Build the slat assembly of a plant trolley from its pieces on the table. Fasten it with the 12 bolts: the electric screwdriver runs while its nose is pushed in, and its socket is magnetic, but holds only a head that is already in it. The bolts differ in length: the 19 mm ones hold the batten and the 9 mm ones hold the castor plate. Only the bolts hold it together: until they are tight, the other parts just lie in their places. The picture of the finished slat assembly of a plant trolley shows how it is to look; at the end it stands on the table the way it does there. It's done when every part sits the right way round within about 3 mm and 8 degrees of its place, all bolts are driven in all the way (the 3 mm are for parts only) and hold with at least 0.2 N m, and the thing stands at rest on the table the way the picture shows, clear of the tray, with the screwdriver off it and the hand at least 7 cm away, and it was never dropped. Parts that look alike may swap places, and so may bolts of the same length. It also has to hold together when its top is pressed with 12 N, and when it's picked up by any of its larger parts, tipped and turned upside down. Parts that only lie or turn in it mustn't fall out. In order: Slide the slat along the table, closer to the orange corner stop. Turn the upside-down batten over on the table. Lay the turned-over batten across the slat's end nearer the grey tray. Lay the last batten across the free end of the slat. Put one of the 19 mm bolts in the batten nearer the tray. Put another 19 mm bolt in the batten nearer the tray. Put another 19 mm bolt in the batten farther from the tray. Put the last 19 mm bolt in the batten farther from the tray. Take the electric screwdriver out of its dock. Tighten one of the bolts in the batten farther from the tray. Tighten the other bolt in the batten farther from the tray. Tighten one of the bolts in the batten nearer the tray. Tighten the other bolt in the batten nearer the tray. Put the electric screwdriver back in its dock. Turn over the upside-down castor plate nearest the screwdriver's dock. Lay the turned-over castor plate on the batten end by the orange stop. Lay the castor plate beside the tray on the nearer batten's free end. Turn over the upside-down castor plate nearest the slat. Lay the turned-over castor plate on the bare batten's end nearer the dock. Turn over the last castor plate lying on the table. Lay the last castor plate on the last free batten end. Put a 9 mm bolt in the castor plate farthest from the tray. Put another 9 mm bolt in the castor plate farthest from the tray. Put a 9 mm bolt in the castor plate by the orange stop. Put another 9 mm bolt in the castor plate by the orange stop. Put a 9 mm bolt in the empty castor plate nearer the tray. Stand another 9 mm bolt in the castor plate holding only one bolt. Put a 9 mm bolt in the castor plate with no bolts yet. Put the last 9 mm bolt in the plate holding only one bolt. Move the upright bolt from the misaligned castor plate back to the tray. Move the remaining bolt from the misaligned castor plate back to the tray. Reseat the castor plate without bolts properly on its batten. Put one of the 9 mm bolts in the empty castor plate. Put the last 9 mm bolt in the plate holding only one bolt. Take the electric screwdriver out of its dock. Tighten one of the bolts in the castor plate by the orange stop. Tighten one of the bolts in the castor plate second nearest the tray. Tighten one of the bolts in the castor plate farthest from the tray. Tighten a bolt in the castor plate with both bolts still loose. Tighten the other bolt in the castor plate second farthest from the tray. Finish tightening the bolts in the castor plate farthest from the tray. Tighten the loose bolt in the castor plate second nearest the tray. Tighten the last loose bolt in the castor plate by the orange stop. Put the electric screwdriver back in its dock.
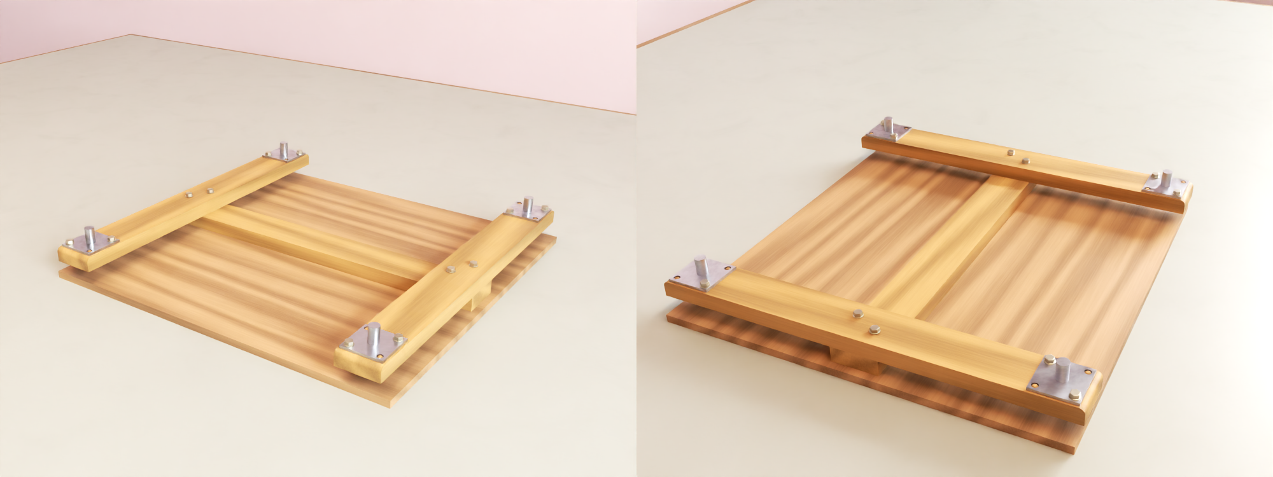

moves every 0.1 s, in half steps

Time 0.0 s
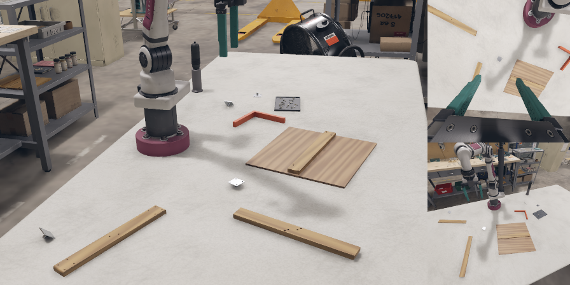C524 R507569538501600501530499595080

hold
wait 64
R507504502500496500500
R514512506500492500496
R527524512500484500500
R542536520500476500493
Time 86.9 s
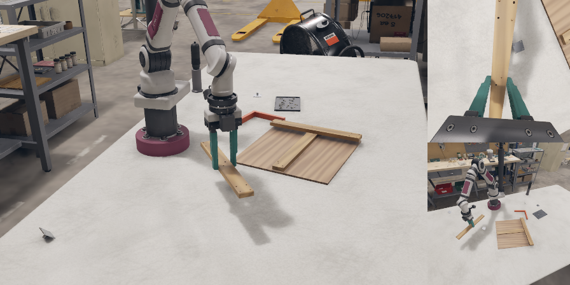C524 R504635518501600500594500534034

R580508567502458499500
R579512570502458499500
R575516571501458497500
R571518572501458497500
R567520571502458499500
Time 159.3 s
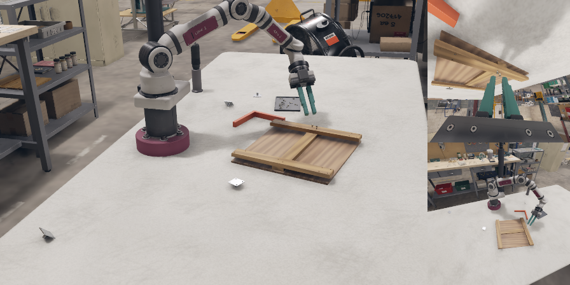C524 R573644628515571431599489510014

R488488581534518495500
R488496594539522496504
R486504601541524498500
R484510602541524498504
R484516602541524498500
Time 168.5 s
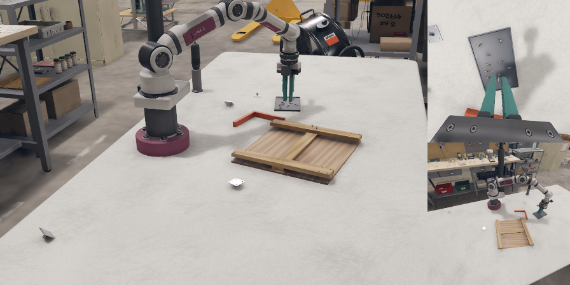C524 R563656687500600500590500457011

R501518502
R500516500
R500514500
R499514498
R499512498
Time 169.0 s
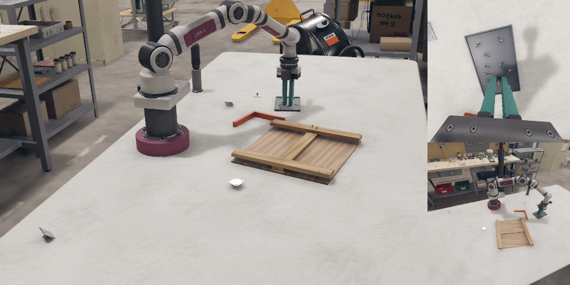C524 R563660687500600500590500457011

R500508500
hold
hold
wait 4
R500500500502500499489
hold
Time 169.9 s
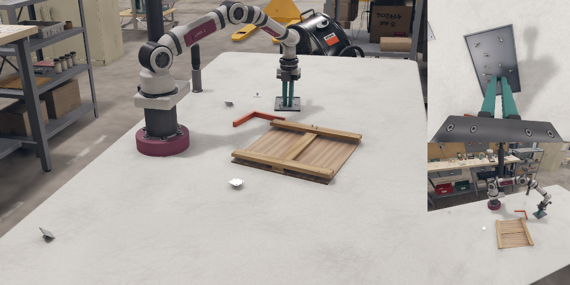C524 R563660687500600501590500457006

R502500499500500500500
hold
hold
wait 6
R500498500
R500494500500498500500
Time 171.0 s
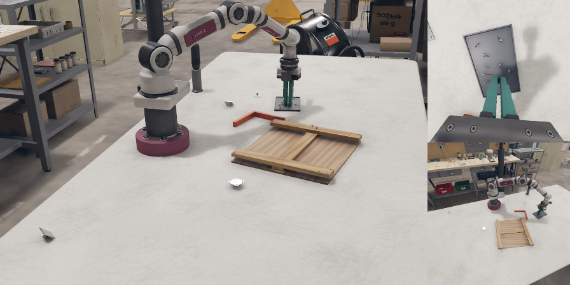C524 R563660687500600500591500458006

R499492498500492500500
R499490496500484500500
R501492496500474500500
R501492496500462500500
R501496496500452500500
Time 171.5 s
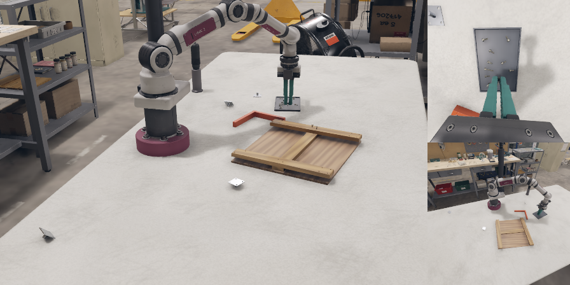C524 R563658686501600501598499480006

R501498496500446500500
R500500494498444501500
R500500494500442500500
R500502494500442500500
R500502494500446500500
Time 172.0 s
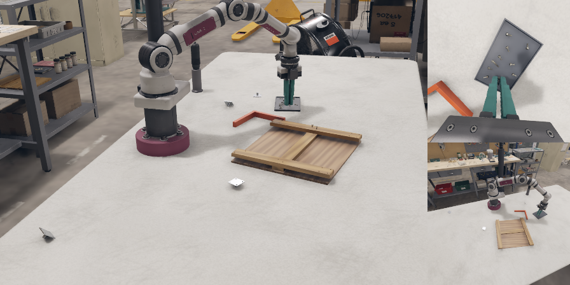C524 R563658685501600501595499532006

R498502494500452500500
R499504496500460500500
R501506497498474501500
R502508499498486501500
R500508500500494500500
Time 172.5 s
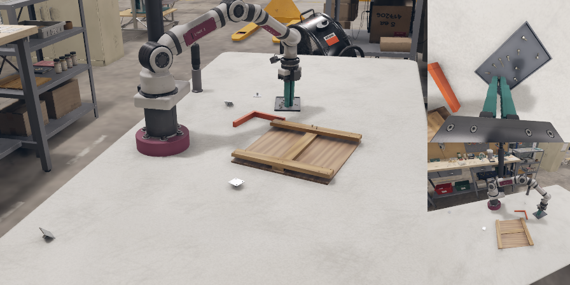C524 R563660684500600500583500556006

R500508500
R500506500
hold
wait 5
R500502500500500500514
R500502500500500500506
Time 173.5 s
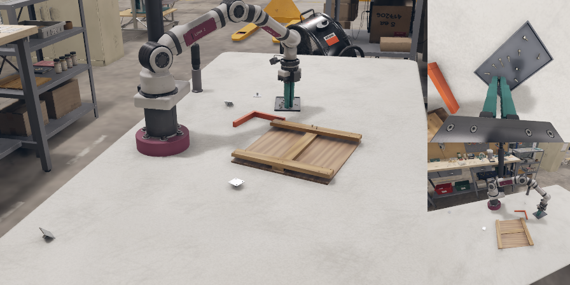C524 R563660684501600501583499556006

hold
hold
hold
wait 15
R500496500
R500492500500498500504
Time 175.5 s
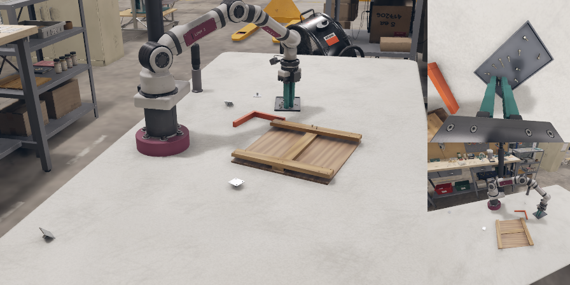C524 R563660684501600501583499556012

R499488498498494501500
R497484499496486501503
R498484501494472500500
R500488500490460501503
R499492498488454502500
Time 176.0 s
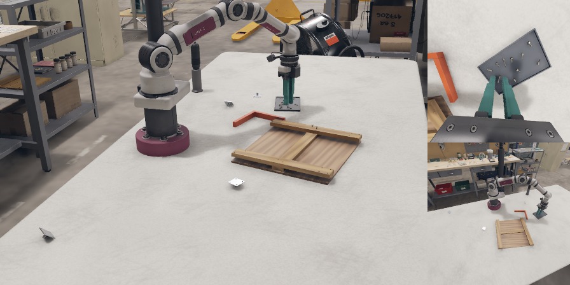C524 R563657684501600496570502571015

R497494499486450502505
R498496501486446502500
R498496501485446505503
R499496498485446505500
R499496498485446505500
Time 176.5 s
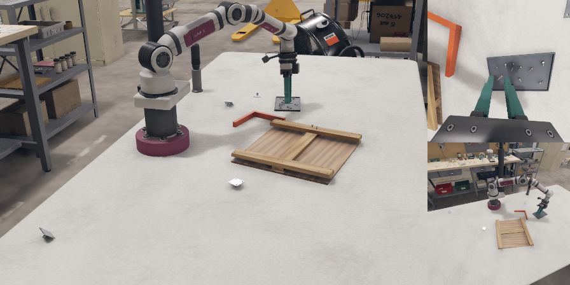C524 R563655683503599484528515595023

R499498498483446505500
R499498498483448507500
R499498498483448507500
R500498500482448508505
R500498500482448510500
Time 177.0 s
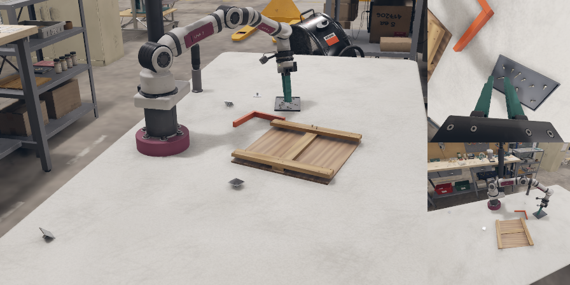C524 R563655683508596471479530593025

R500496500482448510500
R499496498480448510497
R499496498479450513500
R500496500479450513500
R502498499479450513500
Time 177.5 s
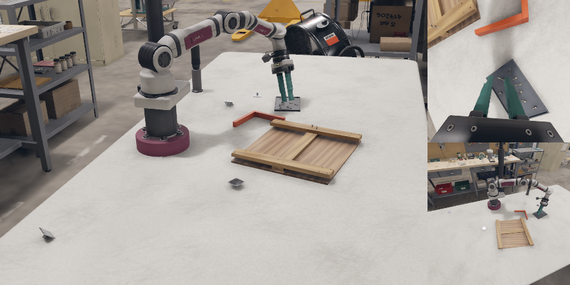C524 R563654683514591460436539566025

R502498499479450513500
R500498500477452514500
R500498500475452514500
R501498502476452516500
R503498501474454517500
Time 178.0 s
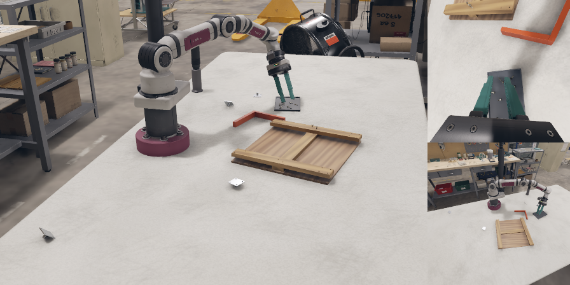C524 R563653683523583450410538522025

R502498499474454517500
R500498500472454517500
R501498502472456517500
R501500502470456518500
R501500502469458520500
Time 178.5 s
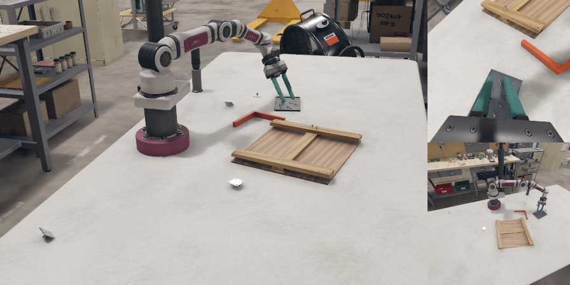C524 R563653683534574441406522474025

R502500499471460520500
R501500502474464517500
R501500502479472513500
R500500500484482509500
R500500500491490505500
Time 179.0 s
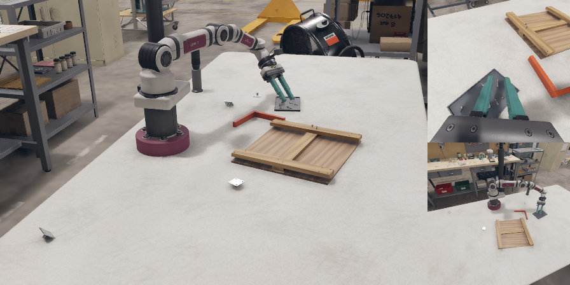C524 R563653683542565437416501446025

hold
hold
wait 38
R500500500500500500497
R502502499500498500500
R502506499500498500490
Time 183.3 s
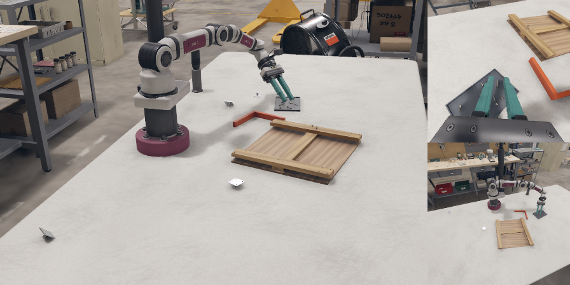C524 R564653683543565437418500443016

R500510500500496500500
R500512500500496500497
R503512501500496500500
R502514499
R502512499500498500500
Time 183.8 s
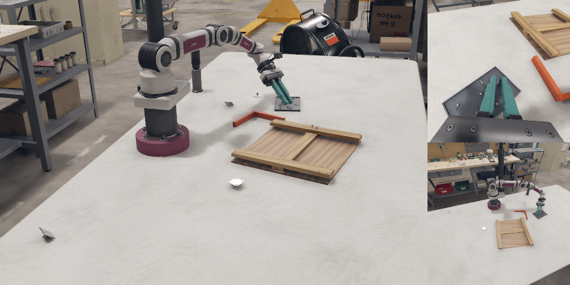C524 R564656683544565438419499441012

R502512499
R500512500
R498512501
R498508501
R500506500
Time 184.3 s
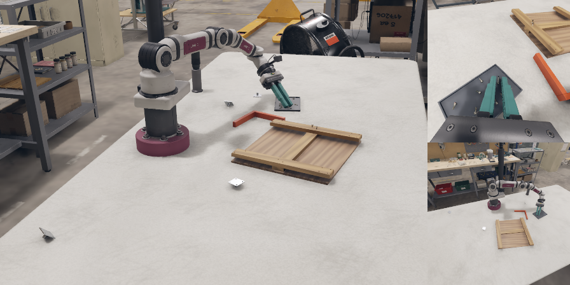C524 R564659683545565438419499441012

R501504502
hold
R500504500
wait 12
R499504498500500500488
hold
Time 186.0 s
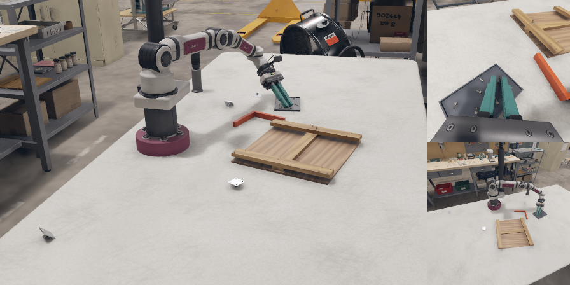C524 R564659684545564438419500441012

hold
hold
hold
hold
hold
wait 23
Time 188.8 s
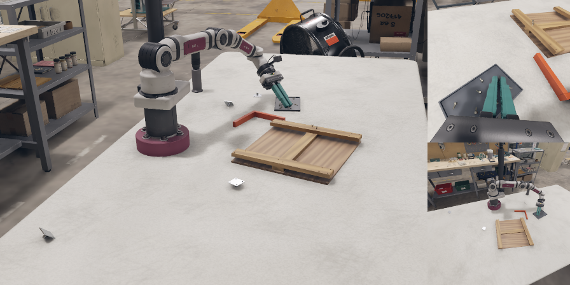C524 R564659684545564438419500441006

hold
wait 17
R500500500
R500494500
R501482497501500502500
R501468496
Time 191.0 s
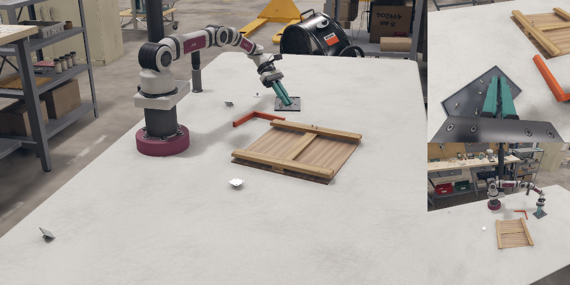C524 R564657683545565438419499441006

R499462484505504503500
R501460464508508506500
R503462442514514510500
R501466424519518513500
R500472412523520514500
